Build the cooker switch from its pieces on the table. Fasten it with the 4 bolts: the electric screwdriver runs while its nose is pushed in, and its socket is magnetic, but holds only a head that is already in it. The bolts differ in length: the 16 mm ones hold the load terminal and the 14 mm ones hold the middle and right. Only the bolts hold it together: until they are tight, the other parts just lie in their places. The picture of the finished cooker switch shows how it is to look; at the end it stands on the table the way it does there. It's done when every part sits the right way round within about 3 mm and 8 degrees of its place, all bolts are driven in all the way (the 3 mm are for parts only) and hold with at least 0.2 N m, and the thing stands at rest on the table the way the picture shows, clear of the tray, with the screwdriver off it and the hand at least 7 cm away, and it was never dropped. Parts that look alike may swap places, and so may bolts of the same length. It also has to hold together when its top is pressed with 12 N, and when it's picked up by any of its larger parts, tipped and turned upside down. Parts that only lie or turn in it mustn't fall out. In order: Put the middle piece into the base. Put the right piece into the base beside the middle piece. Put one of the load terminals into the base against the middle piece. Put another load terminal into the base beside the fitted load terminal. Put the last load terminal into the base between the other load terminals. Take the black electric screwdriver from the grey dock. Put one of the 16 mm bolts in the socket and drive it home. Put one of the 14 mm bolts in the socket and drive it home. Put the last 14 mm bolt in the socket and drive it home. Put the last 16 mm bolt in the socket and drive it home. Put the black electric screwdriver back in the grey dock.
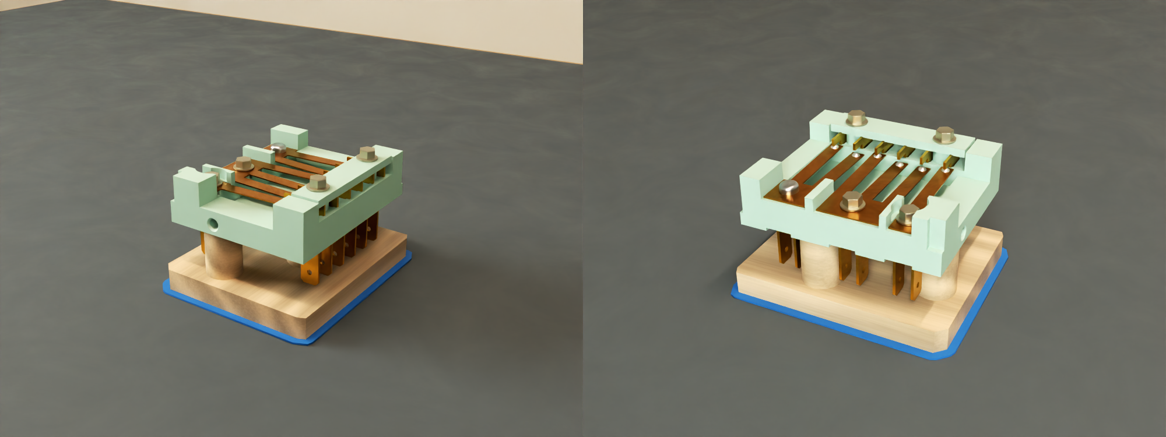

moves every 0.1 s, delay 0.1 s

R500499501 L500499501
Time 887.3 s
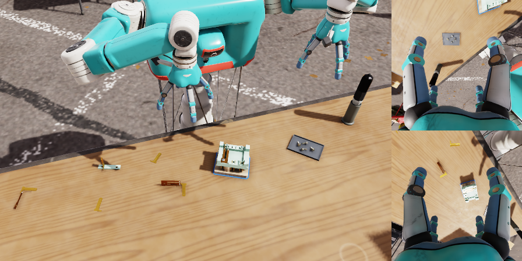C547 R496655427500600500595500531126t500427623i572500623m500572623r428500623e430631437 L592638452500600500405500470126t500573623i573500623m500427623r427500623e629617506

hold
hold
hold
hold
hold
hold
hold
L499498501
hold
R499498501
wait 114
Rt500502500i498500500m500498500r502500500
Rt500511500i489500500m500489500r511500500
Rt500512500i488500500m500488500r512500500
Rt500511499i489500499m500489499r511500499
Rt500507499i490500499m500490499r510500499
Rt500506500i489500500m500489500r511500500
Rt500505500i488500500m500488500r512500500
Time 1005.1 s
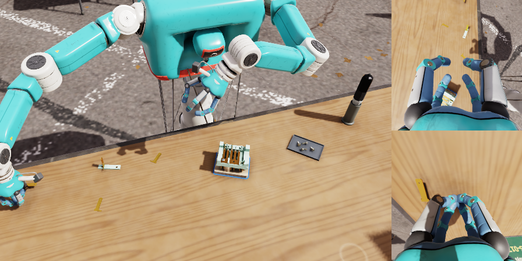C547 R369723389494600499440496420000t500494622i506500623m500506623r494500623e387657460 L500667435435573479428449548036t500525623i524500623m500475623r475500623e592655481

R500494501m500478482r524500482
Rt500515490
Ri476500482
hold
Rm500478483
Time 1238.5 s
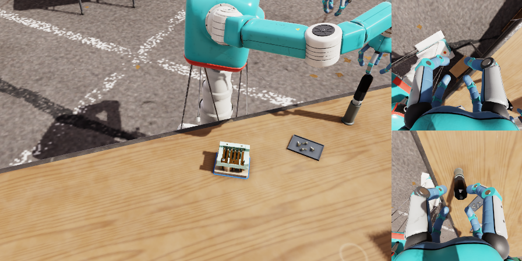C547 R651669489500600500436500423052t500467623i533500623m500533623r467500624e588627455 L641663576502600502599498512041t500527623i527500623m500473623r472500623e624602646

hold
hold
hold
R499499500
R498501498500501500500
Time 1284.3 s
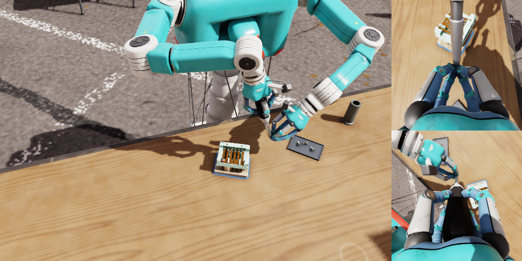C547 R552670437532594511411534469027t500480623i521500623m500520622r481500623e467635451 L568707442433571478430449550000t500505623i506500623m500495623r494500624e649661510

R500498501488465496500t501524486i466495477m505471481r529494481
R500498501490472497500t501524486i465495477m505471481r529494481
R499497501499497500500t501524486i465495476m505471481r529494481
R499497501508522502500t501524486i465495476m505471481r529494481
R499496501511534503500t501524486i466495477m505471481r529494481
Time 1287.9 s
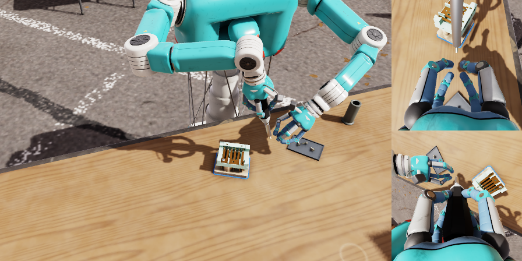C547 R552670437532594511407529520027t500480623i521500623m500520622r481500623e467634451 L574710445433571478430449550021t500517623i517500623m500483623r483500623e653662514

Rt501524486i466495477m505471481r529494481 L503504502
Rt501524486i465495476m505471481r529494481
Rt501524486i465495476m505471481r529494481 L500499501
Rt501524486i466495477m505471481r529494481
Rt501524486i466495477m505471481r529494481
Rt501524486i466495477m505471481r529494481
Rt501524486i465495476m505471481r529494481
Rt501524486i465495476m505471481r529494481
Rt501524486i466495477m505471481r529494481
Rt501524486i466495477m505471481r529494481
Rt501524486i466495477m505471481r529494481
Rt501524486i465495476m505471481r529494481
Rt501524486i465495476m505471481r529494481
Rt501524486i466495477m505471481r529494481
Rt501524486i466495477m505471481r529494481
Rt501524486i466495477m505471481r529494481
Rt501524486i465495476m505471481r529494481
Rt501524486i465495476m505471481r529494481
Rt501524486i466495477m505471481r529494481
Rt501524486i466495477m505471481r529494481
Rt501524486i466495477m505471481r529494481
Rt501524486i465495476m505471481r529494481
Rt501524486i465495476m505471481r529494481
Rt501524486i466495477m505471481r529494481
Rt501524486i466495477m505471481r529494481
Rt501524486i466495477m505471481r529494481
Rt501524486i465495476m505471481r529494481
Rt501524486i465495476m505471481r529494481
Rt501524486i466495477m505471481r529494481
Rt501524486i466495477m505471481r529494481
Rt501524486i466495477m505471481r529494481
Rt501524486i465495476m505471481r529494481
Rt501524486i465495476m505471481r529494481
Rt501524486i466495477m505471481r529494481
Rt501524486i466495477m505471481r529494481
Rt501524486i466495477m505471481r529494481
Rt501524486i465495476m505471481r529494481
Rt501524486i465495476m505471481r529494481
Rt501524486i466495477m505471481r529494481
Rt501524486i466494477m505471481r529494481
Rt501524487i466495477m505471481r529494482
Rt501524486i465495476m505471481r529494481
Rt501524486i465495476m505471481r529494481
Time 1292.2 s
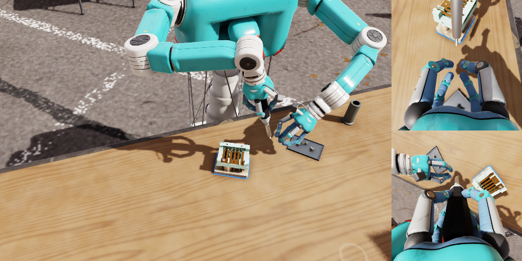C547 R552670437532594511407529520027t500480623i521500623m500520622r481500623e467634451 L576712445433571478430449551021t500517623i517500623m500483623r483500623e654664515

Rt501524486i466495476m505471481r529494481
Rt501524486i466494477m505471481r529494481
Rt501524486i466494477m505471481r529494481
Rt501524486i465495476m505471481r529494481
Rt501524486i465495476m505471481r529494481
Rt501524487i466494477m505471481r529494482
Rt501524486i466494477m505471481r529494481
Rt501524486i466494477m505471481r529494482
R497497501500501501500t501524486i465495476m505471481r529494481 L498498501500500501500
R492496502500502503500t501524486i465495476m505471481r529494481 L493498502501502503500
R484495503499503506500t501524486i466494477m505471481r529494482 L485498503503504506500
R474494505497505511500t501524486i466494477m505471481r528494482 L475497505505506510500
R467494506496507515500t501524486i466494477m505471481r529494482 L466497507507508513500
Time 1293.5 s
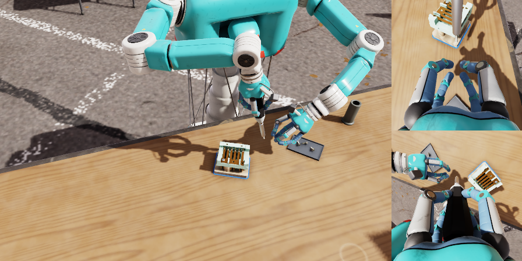C547 R547670438525596509405523524027t500480623i521500623m500520622r481500623e466633452 L571712446427567483436443552021t500517623i517500623m500483623r483500623e652666514

R465496506496508516500t501524486i465495476m505471481r529494481 L458497509508510515500
R468498505497508515500t501524486i465495476m505471481r529494481e491486504 L455497509509511516500
R477501504497506511500t501524486i465494476m505471481r529494481 L459498508509510515500
R486503503498503506500t501524487i466494477m505471481r528494482 L467498506507508512500
R494504503499501503500t501523487i466494477m505471481r528494482 L477498505504505508500
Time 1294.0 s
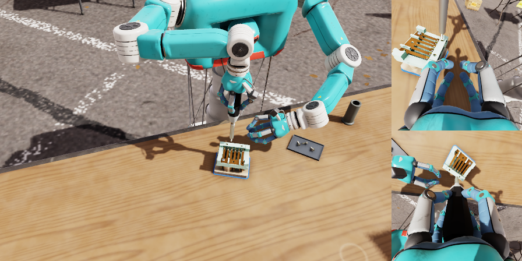C547 R531670440501600500406501535027t500480623i521500623m500520622r481500623e460626454 L549711450411545508464421550021t500517623i517500623m500483623r483500623e635677509

R498503502t501523486i465494476m505471481r529494481 L485498504502503505500
Rt501524486i465495476m506471481r528494482
Rt501524486i465494476m506471481r528494482
Rt501524486i465494477m506471481r528494482 L500499501500500500500
Rt501524486i465494476m506471481r529494481
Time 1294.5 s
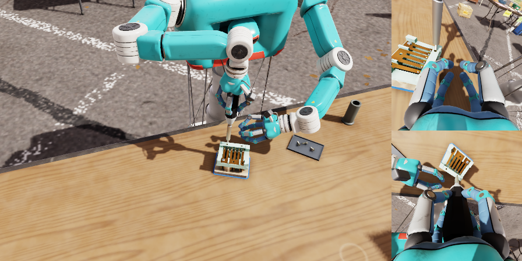C547 R530672440500600500406500535027t500480623i521500623m500520622r481500623e459626454 L544710451409539512472417549021t500517623i517500623m500483623r483500623e627680508

Rt501524486i465494476m506471481r529494481
Rt501524486i466494477m506471481r528494482
Rt501524487i466494477m506471481r528494482
Rt501524486i466494477m506471481r528494482
Rt501524486i465494476m506471481r528494482
Rt501524486i465494476m506471481r528494482
Rt501524486i465494476m506471481r528494481
Rt501524486i466494477m506471481r528494482
Rt501524486i466494477m506471481r528494482
Rt501524486i465494476m506471481r528494482
Rt501524486i465494476m506471481r528494482
Rt501524486i465494476m506471481r529494482
Rt501524486i466494477m506471481r529494482
Rt501524486i466494477m506471481r528494482
Rt501524486i465494476m506471481r528494481
Rt501524486i465494476m506471481r528494482
Rt501524486i465494476m506471481r528494482
Rt501524486i466494477m506471481r528494482
Rt501524486i466494477m506471481r528494482
Rt501524486i465494476m506471481r528494482
Rt501524486i465494476m506471481r528494482
Rt501524486i465494476m506471481r528494482
Rt501524486i466494477m506471481r528494482
Rt501524486i466494477m506471481r528494482
Rt501524486i465494476m506471481r528494482
Rt501524486i465494476m506471481r528494482
Rt501524486i465494476m506471481r528494482
Rt501524486i466494477m506471481r528494482
Rt501524486i466494477m506471481r528494482
Rt501524486i465494476m506471481r528494482
Rt501524486i465494476m506471481r528494482
Rt501524486i465494476m506471481r528494482
Rt501524486i466494477m506471481r528494482
Rt501524486i466494477m506471481r528494482
Rt501524486i465494476m506471481r528494482
Rt501524486i465494476m506471481r528494482
Rt501524486i465494476m506471481r528494482
Rt501524486i466494477m506471481r528494482
Rt501524486i466494477m506471481r528494482
Rt501524486i465494476m506471481r528494482
Rt501524486i465494476m506471481r528494482
Rt501524486i465494476m506471481r528494482
Rt501524486i466494477m506471481r528494482
Rt501524486i466494477m506471481r528494482
Rt501524486i465494477m506471481r528494482
Rt501524486i465494476m506471481r528494482
Rt501524486i465494476m506471481r528494482
Rt501524486i466494477m506471481r528494482
Rt501524486i466494477m506471481r528494482
Rt501524486i466494477m506471481r528494482
Rt501524486i465494476m506471481r528494482
Rt501524486i465494476m506471481r528494482
Rt501524486i466494477m506471481r528494482
Rt501524486i466494477m506471481r528494482
Rt501524486i466494477m506471481r528494482
Rt501524486i465494476m506471481r528494482
Rt501524486i465494476m506471481r528494482
Rt501524486i466494477m506471481r528494482
Rt501524486i466494477m506471481r528494482
Rt501524486i466494477m506471481r528494482
Rt501524486i465494476m506471481r528494482
Rt501524486i465494476m506471481r528494482
Rt501524486i466494477m506471481r528494482
Rt501524486i466494477m506471481r528494482
Rt501524486i466494477m506471481r528494482
Rt501524486i465494476m506471481r528494482
Rt501524486i465494476m506471481r528494482
Rt501524486i466494477m506471481r528494482
Rt501524486i466494477m506471481r528494482
R499498501t501524486i466494477m506471481r528494482
R498499500t501524486i465494476m506471481r528494482
R498501500t501524486i465494476m506471481r528494482
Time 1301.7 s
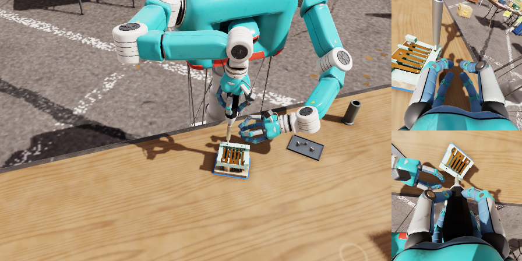C547 R530672440500600500406500535027t500480623i521500623m500520622r481500623e459627454 L544710452409539513472417549021t500517623i517500623m500483623r483500623e627680508

R499501500t501524486i466494477m506471481r528494482
R500501501t501524486i466494477m506471481r528494482
R500501502t501524486i466494477m506471481r528494482
R499501502t501524486i465494477m506471481r528494482
Rt501524486i466494477m506471481r528494482
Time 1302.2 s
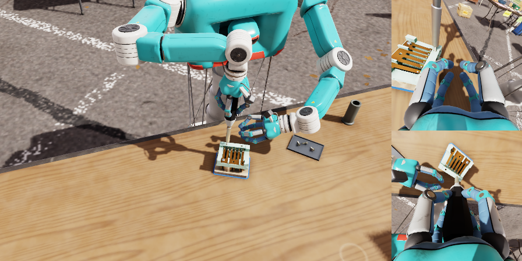C547 R530674440500600500406500535027t500480623i521500623m500520622r481500623e459628454 L544710452409539513472417549021t500517623i517500623m500483623r483500623e627680508

Rt501523486i466494477m506471481r528494482
Rt501524486i466494477m506471481r528494482
Rt501524486i465494476m506471481r528494482 L500498501
Rt501524486i465494476m506471481r528494482
Rt501523486i466494477m506471481r528494482
Rt501523486i466494477m506471481r528494482
R500498501t501524486i466494477m506471481r528493482
R500501501t501524486i465494476m506471481r528493482
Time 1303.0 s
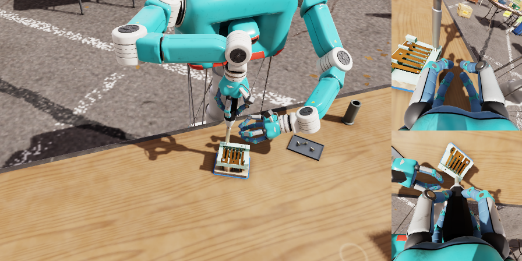C547 R529675440500600500406500535027t500480623i521500623m500520622r481500623e459628454 L544710451409539513472417549021t500517623i517500623m500483623r483500623e627680508

R500503501t501523487i465494477m506471481r528493482
R500504501t501523487i466494477m506471481r528493482
R500504502t501523486i466494477m506471481r528493482
R499504502t501523487i466494477m506472481r528493482
R499505501t501523487i466494477m506472481r528493482
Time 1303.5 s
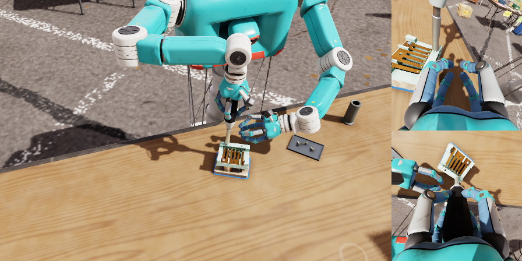C547 R530677440500600500406500535027t500480623i521500623m500520622r481500623e459629453 L544710452409539513472417549021t500517623i517500623m500483623r483500623e627680508

Rt501523487i466494477m506472481r528493482
Rt501523487i466494478m506472482r528493482
Rt501523487i467494478m506472482r528493482
Rt501523487i467494478m506472482r528493482
R499502501t501523487i466494478m506472482r528493482e500506499
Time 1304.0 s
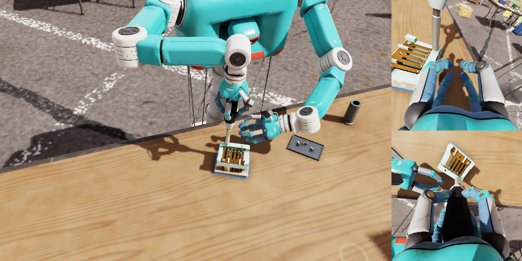C547 R530677440500600500406500535027t500480623i521500623m500520622r481500622e459629453 L544711452409539513472417549021t500517623i517500623m500483623r483500623e627680508

R499503501t501523487i466494478m506472482r528493482
Rt501523487i466494478m506472482r528493482 Lt500499500i499500500m500501500r501500500
Rt501523487i466494478m506472482r528493482 L503499500503499498500
Rt501523487i466494478m506472482r528493482 L508498499507499495500
R499503501t501523487i466494478m506472482r528493482 L515497498512497491500
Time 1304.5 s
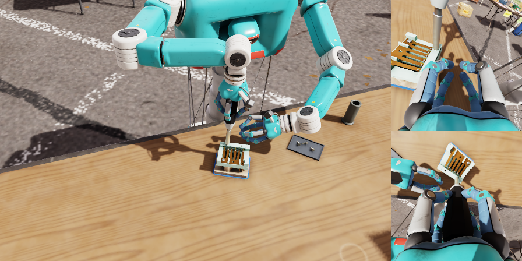C547 R530678440500600500406500535027t500480623i521500623m500520622r481500622e459631453 L545711451409540513470416546020t500516623i516500623m500483623r483500623e627679508

Rt501523487i466494478m506472482r528493482 L522496497518495487500
Rt501523487i466494478m506472482r528493482 L529496496523492483500
Rt501523487i466494478m506472482r528493482 L535497495527489479500
R499503501t501523487i466494478m506472482r528493482 L538498495527487477500
Rt501523486i466494477m506472482r528493482 L539499495526486476500
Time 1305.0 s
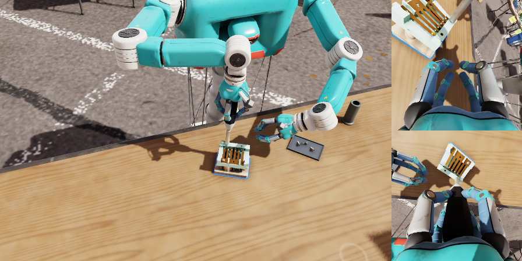C547 R530678440500600500406500535027t500480623i521500623m500520622r481500622e459631453 L558711450420557520444418511019t500516623i516500623m500483623r484500623e631668504

Rt501523487i466494478m506472483r528493483 L538499496525484475500
Rt501523487i466494478m506472482r528493482 L537498497523483474500
R499503501t501523487i466494477m506472482r528493482 L537498497521482474500
Rt501523487i466494477m506472482r528493482 L538498496519480473500
Rt501523487i466494478m506472482r528493482 L538499495517479472500
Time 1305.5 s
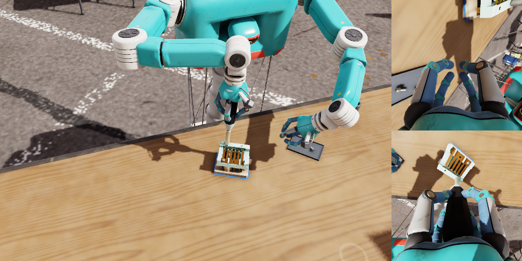C547 R530678440500600500406500535027t500480623i521500623m500520622r481500622e459631453 L582711448447579531419464453019t500516623i516500623m500483623r484500623e630655500

Rt501523487i466494478m506472482r528493482 L537500495515478472500
R499503501t501523487i466494477m506472482r528493482 L535501497513478472500
Rt501523487i466494477m506472482r528493482 L533501497511478473500
R500504501t501523487i466494477m506472482r528493482 L527502499507482477500
Rt501523487i466494477m506472482r528493482 L520504501505486482500
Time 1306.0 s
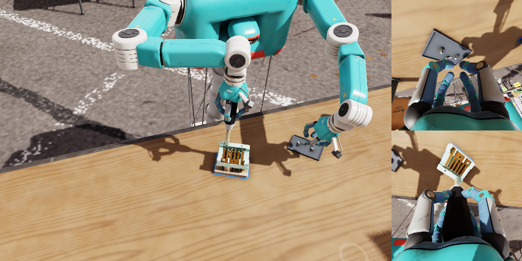C547 R530679440500600500406500535027t500480623i521500623m500520622r481500622e458631453 L602713445477590537442518420019t500516623i516500623m500483623r484500623e621650497

Rt501523487i466494478m506472483r528494482 L513505503503491489500
Rt501523487i467494478m506472482r528494482 L505506503501496494500
R499503501t501523487i467494478m506472482r528494482 L502504502
Rt501523487i466494477m506472482r528494482
Rt501523487i466494477m506472482r528494482 L499499501500500500500
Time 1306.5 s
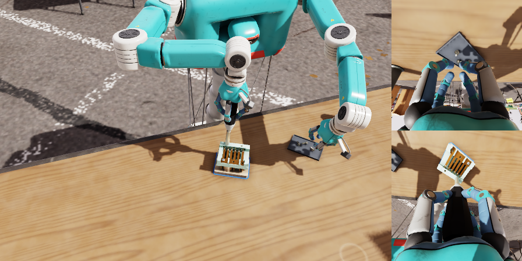C547 R530679440500600500406500535027t500480623i521500623m500520622r481500622e459631453 L608716446487591538456529415019t500516623i516500623m500483623r484500623e620651497

R499503501t501523487i467494479m506472483r528494482
R499504501t501523487i467494479m506472483r528494482
Rt501523487i467494478m506472482r528494482 L500498500
Rt501523487i467494478m506472482r528494482
Rt501523487i467494478m506472483r528494482
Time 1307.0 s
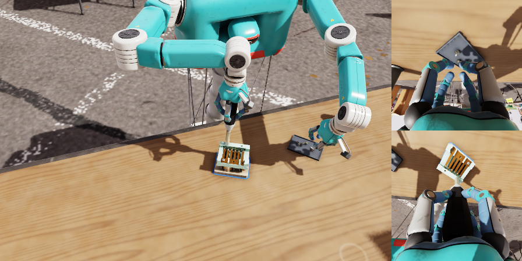C547 R530679440500600500406500535027t500480623i521500623m500520622r481500622e459631453 L608716446487591538456529415019t500516623i516500623m500483623r484500623e620651497

Rt501523487i467494478m506472483r528494482
Rt501523487i467494478m506472483r528494482
Rt501523487i467494479m506472483r528494483
Rt501523487i467494479m506472483r528494483
Rt501523487i467494478m506472483r528494482
Rt501523487i467494478m506472483r528494482
Rt501523487i467494478m506472483r528494482
Rt501523487i467494478m506472483r528494482
Rt501523487i467494478m506472483r528494482
Rt501523487i467494478m506472483r528494482
Rt501523487i467494478m506472483r528494482
Rt501523487i467494478m506472483r528494482
R499502501t501523487i467494478m506472483r528494482
R499500501t501523487i467494478m506472483r528494482
R499498501t501523487i467494478m506472483r528494482
R499497500t501523487i467494478m506472483r528494482
R500497500t501523487i467494478m506472483r528494482
R500495501t501523487i466494478m506472483r528494483
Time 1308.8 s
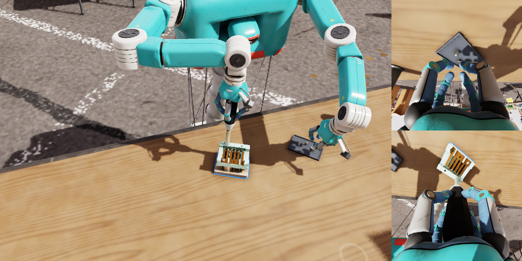C547 R530678440500600500406500535027t500480623i521500623m500520622r481500622e459631453 L608716446487591538456529415019t500516623i516500623m500483623r484500623e620651497

R499493501t501523487i466494478m506472483r528494483
R499490501t501524486i466494477m506472482r528494482
R500490502t501524486i465494476m506472483r528494482
Rt501524486i466494477m506472483r528494482
Rt501523486i466494477m506472482r528494482
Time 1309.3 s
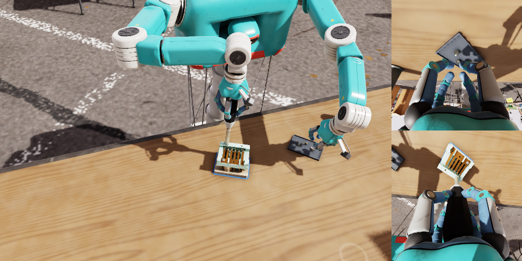C547 R529676440500600500406500535027t500480623i521500623m500520622r481500622e459630453 L608715446487591538456529415019t500516623i516500623m500483623r484500623e620651497

Rt501523486i466494477m506472482r528494482
Rt501524486i466494477m506472483r528494482
Rt501524486i466494477m506472483r528494482
Rt501524486i466494477m506472483r528494482
Rt501523486i466494477m506472483r528494482
Rt501523486i466494477m506472483r528494482
Rt501524486i466494477m506472483r528494482
Rt501524486i466494477m506472483r528494482
Rt501524486i466494477m506472483r528494482
Rt501523486i466494477m506472483r528494482
Rt501523486i466494477m506472483r528494482
Rt501524486i466494477m506472483r528494482
Rt501524486i466494477m506472483r528494482
Rt501524486i466494477m506472483r528494482
Rt501523486i466494477m506472483r528494482
Rt501523486i466494477m506472483r528494482
Rt501524486i466494477m506472483r528494482
Rt501524486i466494477m506472483r528494482
Rt501524486i466494477m506472483r528494482
Rt501523486i466494477m506472483r528494482
Rt501523486i466494477m506472483r528494482
Rt501524486i466494477m506472483r528494482
Rt501524486i466494477m506472483r528494482
Rt501524486i466494477m506472483r528494482
Rt501523486i466494477m506472483r528494482
Rt501523486i466494477m506472483r528494482
Rt501524486i466494477m506472483r528494482
Rt501524486i466494477m506472483r528494482
Rt501524486i466494477m506472483r528494482
Rt501523487i466494477m506472483r528494482
Rt501523487i466494477m506472483r528494482
Rt501524486i466494477m506472483r528494482
Rt501524486i466494477m506472483r528494482
Rt501524486i466494477m506472483r528494482
Rt501523486i466494476m506472483r528494482
Rt501523486i466494476m506472483r528494482
Rt501524486i466494477m506472483r528494482
Rt501524486i466494477m506472483r528494482
Rt501524486i466494477m506472483r528494482
Rt501523487i466494477m506472483r528494482
Rt501523487i466494477m506472483r528494482
Rt501524486i466494477m506472483r528494482
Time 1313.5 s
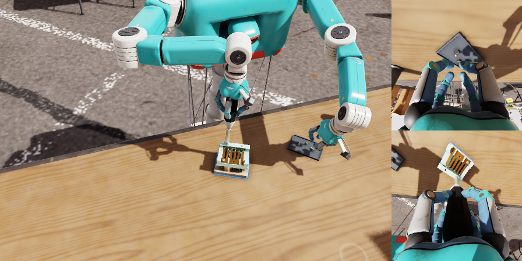C547 R530676440500600500406500535027t500480623i521500623m500520622r481500622e459630453 L608716446487591538456529415019t500516623i516500623m500483623r484500623e620651497

Rt501524486i466494477m506472483r528494482
Rt501524486i466494477m506472483r528494482
Rt501523486i466494476m506472483r528494482
Rt501523486i466494476m506472483r528494482
Rt501524486i466494477m506472483r528494482
Rt501524486i466494477m506472483r528494482
Rt501524486i466494477m506472483r528494482
Rt501523486i466494476m506472483r528494482
Rt501523486i466494476m506472483r528494482
Rt501524486i466494477m506472483r528494482
Rt501524486i466494477m506472483r528494482
Rt501524486i466494477m506472483r528494482
Rt501523486i466494476m506472483r528494482
Rt501523486i466494476m506472483r528494482
Rt501524486i466494477m506472483r528494482 L500501502500498500500
Rt501524486i466494477m506472483r528494482 L499505504500496500500
Rt501524486i466494477m506472483r528494482 L499511507500494500500
Rt501523486i466494476m506472483r528494482 L499516509499493500500
Rt501523486i466494476m506472483r528494482 L499518510499493500500
Rt501524486i466494477m506472483r528494482 L498515509500495500500
